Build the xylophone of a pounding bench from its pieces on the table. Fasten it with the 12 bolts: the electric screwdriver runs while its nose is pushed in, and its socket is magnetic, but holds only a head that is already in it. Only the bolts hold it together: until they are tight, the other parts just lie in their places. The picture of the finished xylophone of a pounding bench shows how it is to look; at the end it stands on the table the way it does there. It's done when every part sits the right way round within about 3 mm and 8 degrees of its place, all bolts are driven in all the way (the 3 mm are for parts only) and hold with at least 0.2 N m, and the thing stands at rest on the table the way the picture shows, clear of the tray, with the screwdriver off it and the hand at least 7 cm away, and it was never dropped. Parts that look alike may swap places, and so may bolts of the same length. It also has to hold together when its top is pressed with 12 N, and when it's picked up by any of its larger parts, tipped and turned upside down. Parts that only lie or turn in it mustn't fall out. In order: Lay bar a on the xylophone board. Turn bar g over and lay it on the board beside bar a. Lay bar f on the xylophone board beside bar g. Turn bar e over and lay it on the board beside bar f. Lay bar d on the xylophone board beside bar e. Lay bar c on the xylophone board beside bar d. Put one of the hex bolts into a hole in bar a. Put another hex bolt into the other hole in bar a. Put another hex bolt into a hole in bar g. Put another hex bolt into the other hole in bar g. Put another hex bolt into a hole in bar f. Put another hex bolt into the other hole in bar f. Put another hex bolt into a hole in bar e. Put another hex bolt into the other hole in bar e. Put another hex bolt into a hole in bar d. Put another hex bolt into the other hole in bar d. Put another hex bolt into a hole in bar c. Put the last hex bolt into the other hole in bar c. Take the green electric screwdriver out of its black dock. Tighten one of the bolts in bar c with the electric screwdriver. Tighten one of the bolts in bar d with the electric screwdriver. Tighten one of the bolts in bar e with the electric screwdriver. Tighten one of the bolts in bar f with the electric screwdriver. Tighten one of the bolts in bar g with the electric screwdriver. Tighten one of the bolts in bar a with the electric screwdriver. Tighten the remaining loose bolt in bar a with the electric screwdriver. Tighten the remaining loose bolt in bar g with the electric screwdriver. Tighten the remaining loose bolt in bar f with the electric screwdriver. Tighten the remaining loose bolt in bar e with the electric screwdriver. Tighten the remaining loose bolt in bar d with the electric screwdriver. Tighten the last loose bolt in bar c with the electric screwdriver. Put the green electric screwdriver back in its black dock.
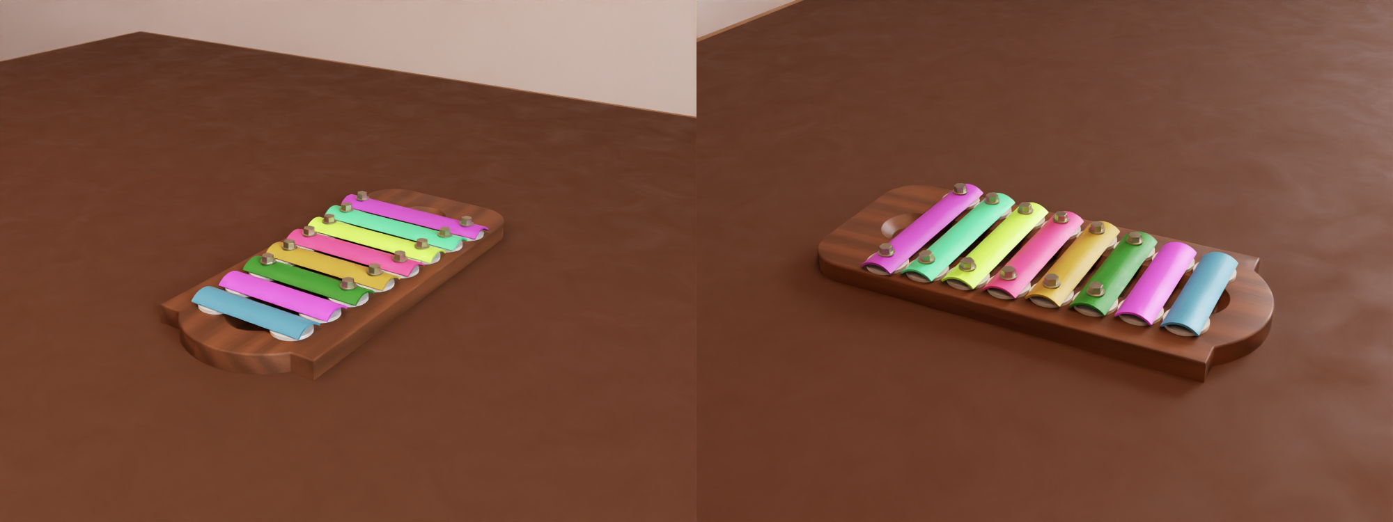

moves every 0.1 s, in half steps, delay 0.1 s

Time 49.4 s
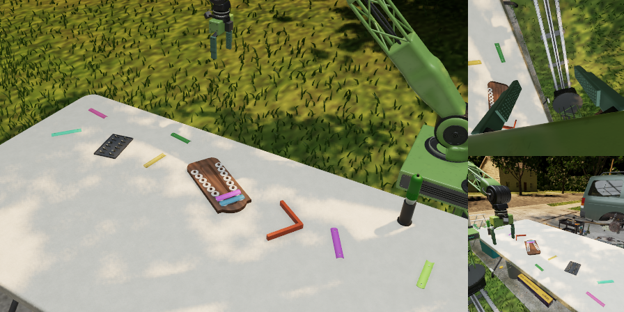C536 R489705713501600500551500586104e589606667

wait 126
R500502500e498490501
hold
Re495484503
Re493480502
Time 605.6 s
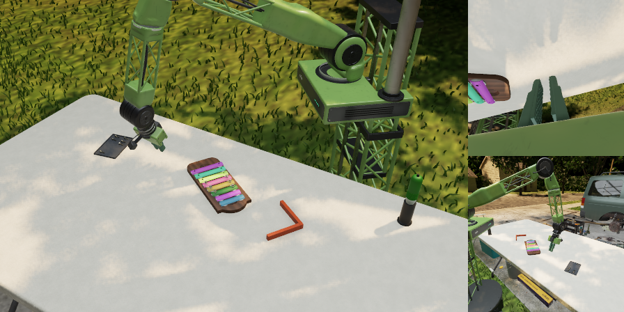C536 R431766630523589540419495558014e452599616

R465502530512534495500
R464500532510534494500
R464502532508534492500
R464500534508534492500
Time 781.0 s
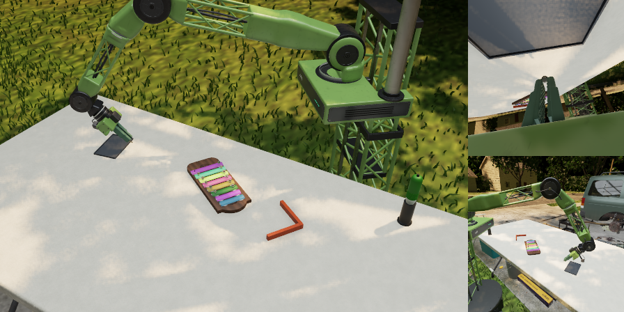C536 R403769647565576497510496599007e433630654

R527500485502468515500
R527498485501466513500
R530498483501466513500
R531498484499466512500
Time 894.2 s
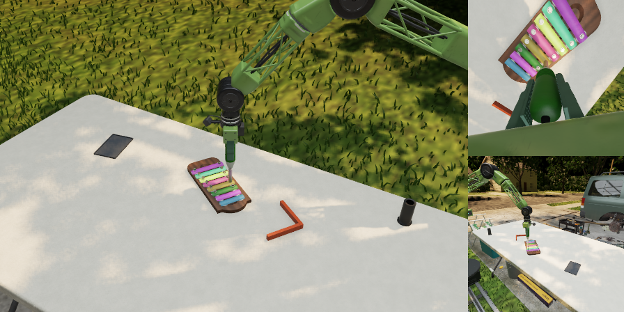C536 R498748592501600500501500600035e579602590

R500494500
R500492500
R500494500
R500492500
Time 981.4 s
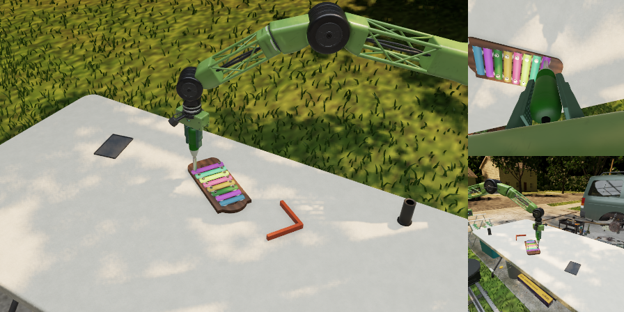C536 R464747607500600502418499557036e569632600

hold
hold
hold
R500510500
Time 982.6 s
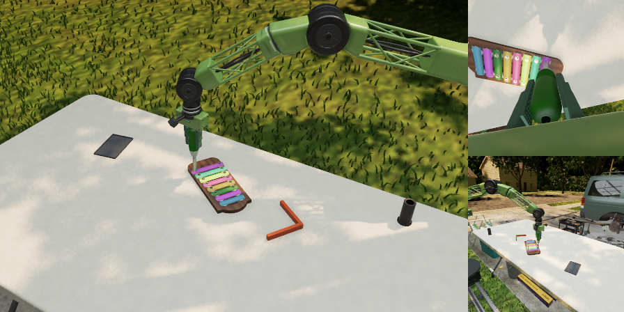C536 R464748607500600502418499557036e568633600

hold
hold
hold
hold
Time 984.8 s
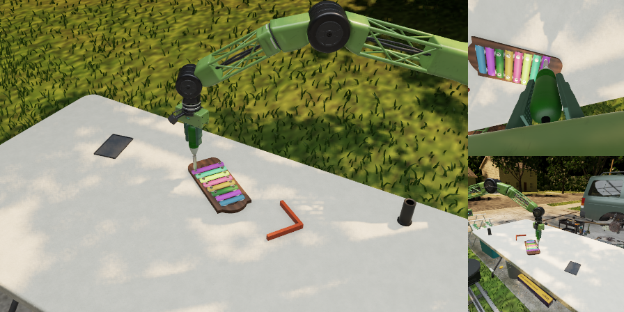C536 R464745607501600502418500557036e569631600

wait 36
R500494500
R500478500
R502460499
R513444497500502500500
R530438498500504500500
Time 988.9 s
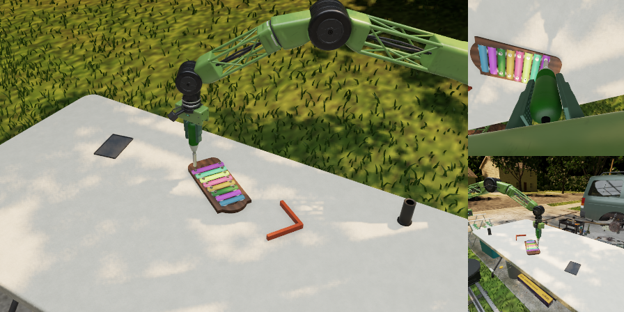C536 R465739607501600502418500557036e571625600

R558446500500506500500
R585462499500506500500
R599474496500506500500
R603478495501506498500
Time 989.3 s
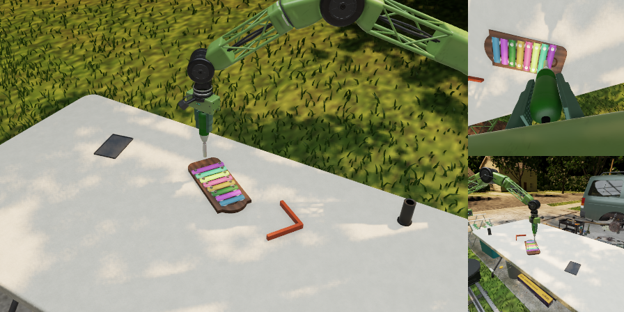C536 R479730607500600502421499561036e580602599

R603480495501506498500
R601476495499506498500
R599474496499506498500
R592478496501504498500
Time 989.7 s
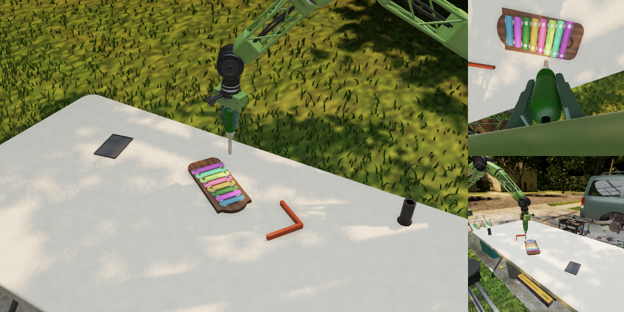C536 R499726605500600502423499564036e588587599

R580482497501504498500
R565486497501504498500
R549492497
R535494495500502500500
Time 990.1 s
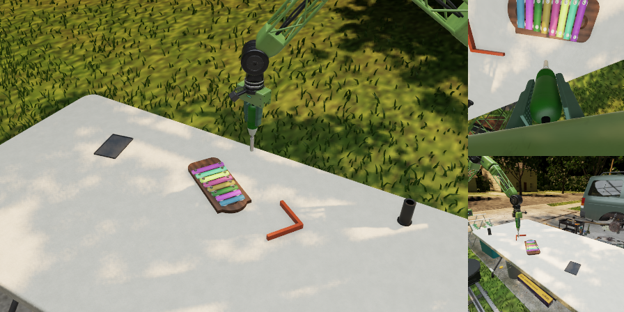C536 R519722605500600502425499567036e598572598

R518496497
R504496499
hold
hold
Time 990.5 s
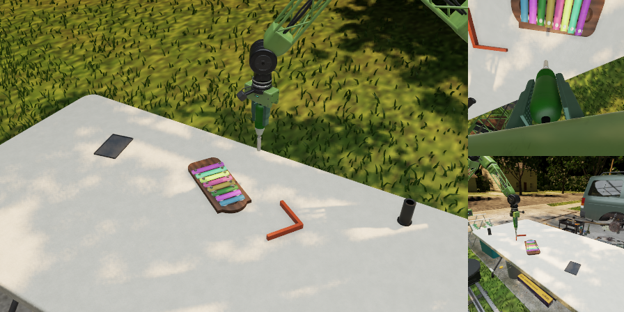C536 R522722604500600502426499567036e599570598

hold
B498501500
B493503499
B485506499
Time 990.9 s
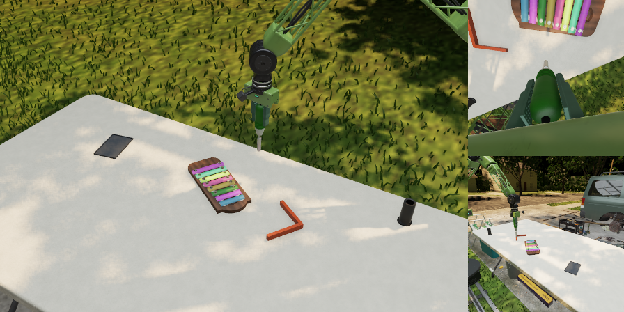C536 R523722604501600502426499567036e600571597

B477509499
B471512498
B465514497
B458516497
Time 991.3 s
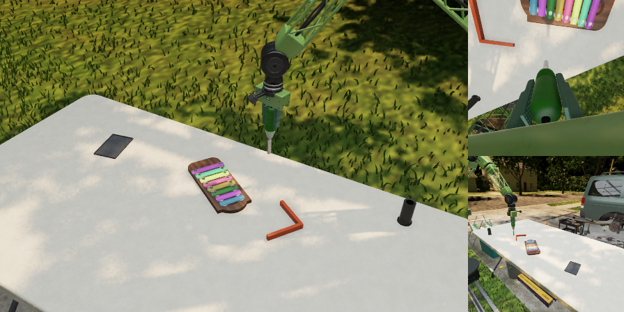C536 R534722598501600502426499568036e611571592

B453519497
B448521496
B444522496
B441523495
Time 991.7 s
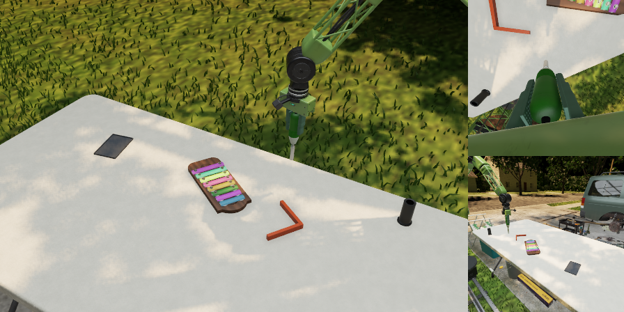C536 R556722589501600502427499569036e633571581

B438524495
B436525495
B435525496
B435524496
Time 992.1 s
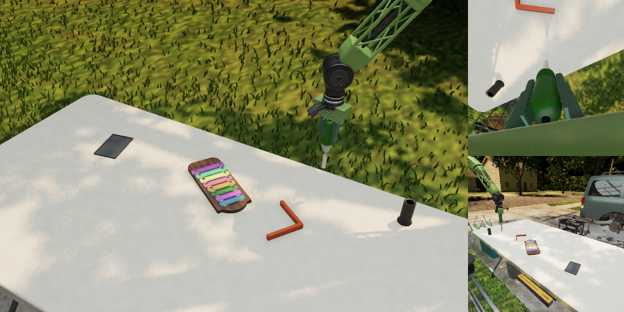C536 R583722576500600502428499570036e659570568

B436523495
B438523495
B440522496
B443520496
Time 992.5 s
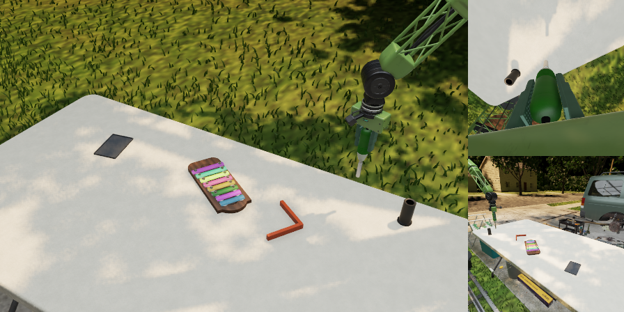C536 R606722566500600502429499571036e679570558

B447519496
B451517496
B456515497
B463513497
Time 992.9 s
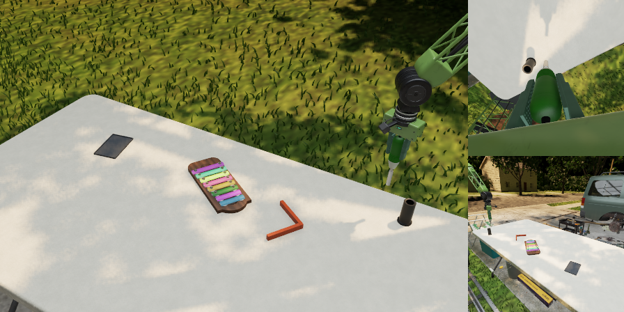C536 R629721555500600502430499571036e706570545

B469511498
B476508498
B483506499
B491504499
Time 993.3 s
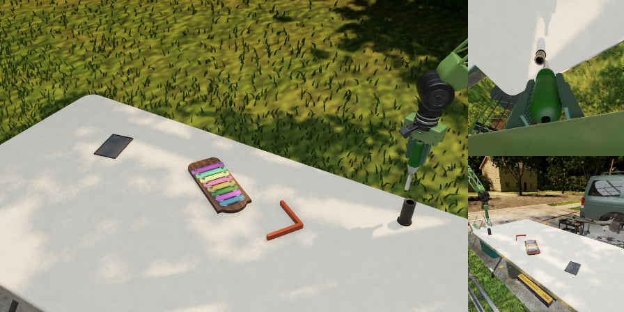C536 R640721551500600502430499572036e716570539

hold
hold
hold
hold
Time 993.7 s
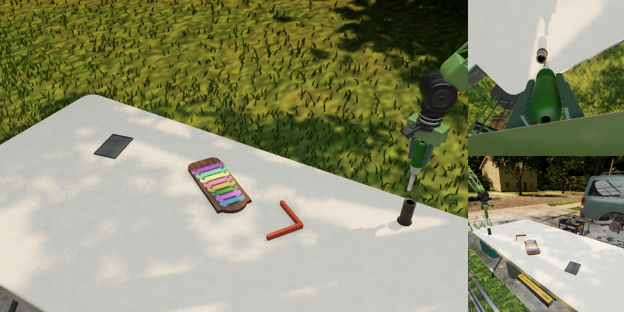C536 R640722550501600502431499572036e716571539

hold
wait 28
R501500498
R504512493
R508528486
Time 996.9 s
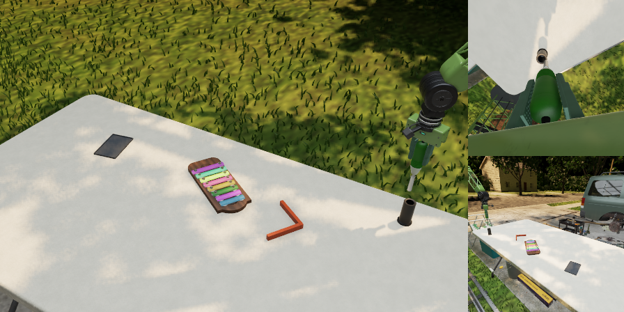C536 R640722550500600502431499572036e716571539

R510548486
R509564490
R503572497
R500572500
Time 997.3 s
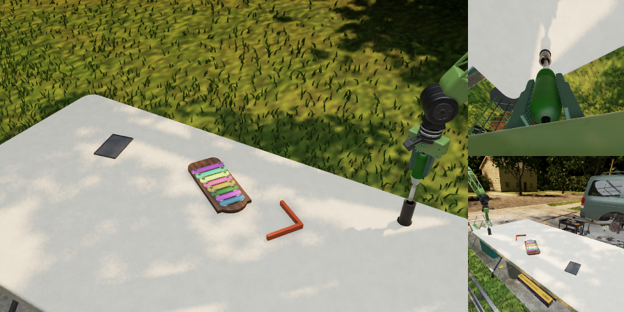C536 R642734547501600502431499572036e710579538

R499560502
R499546502
R499530502
R502520501
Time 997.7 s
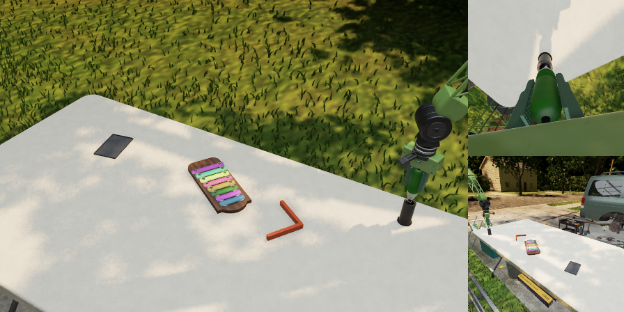C536 R642747548501600502431499572036e705587539

R501512498
R501508498
R501506498
R500504500
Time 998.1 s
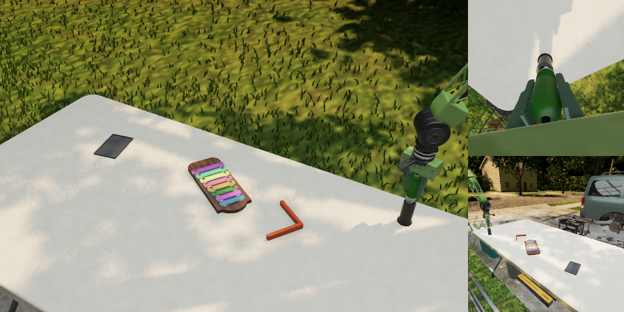C536 R642750548501600502431499572036e704588539

hold
hold
hold
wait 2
R498500499500498500514
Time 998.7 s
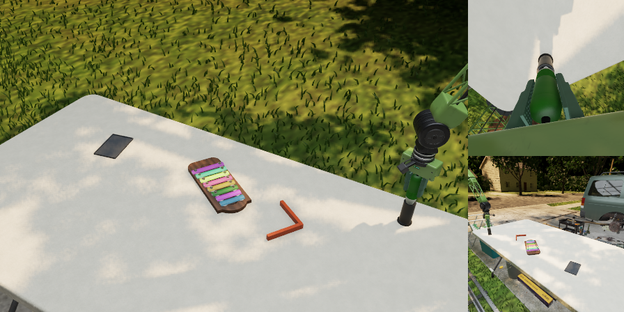C536 R642751547501600502431500572036e704589539

hold
hold
hold
R500492500
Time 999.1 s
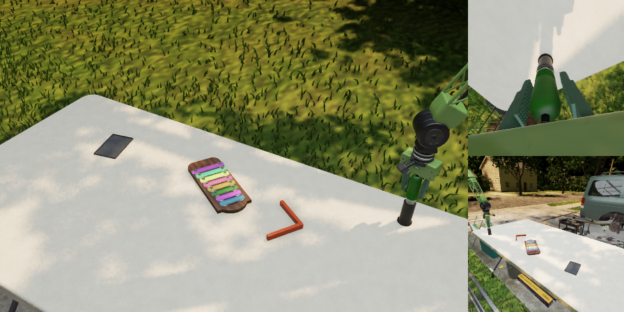C536 R642751547501600501430500571050e704589539

R500478500
R500458500
R501442498
R501432498
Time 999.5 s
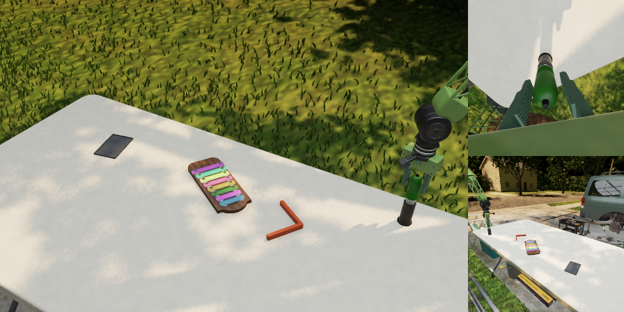C536 R642742547501600502430499571050e708583538

R502426499
R504432499
R500444500
R500460500
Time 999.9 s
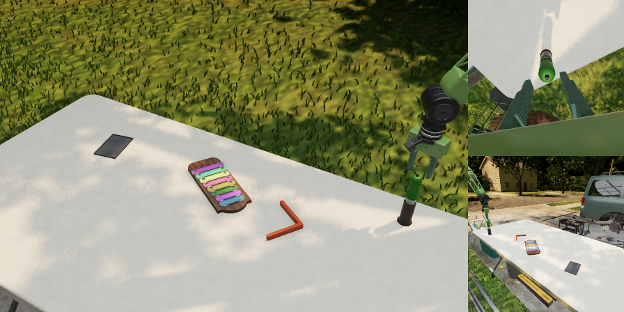C536 R642727547501600502430499571050e714573537

R499470502
R499482502
R500494500
R500498500
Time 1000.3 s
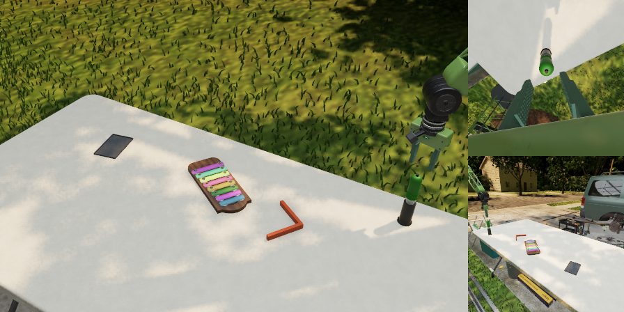C536 R642723547501600502430500571050e716570537

hold
hold
hold
hold
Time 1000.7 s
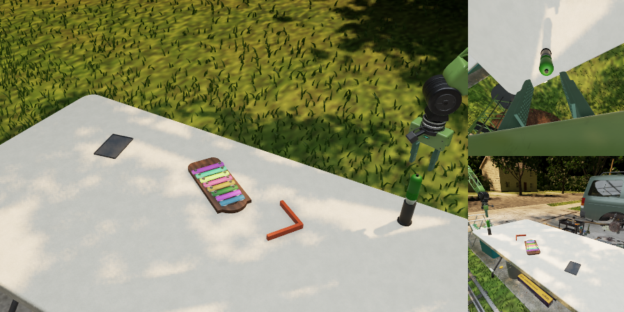C536 R642723547501600502430500571050e717570537

hold
hold
hold
hold
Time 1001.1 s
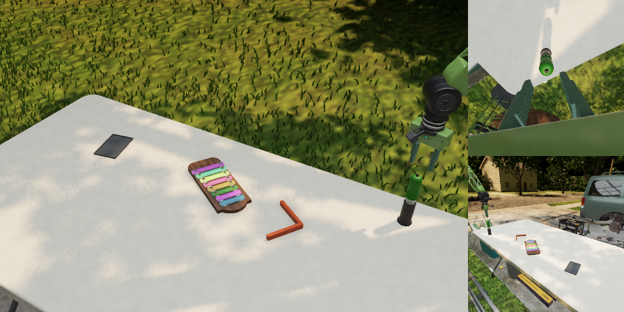C536 R642723547501600502430500571050e717570537

hold
hold
hold
hold
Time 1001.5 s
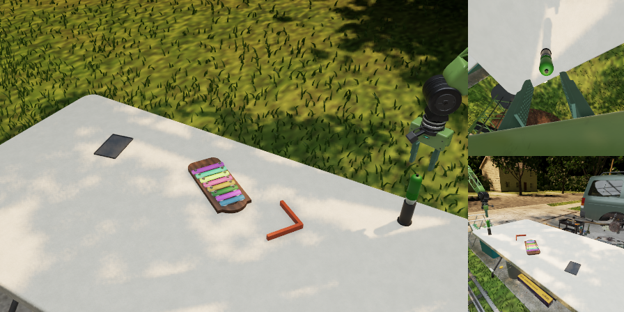C536 R642723547501600502430500571050e717570537

done
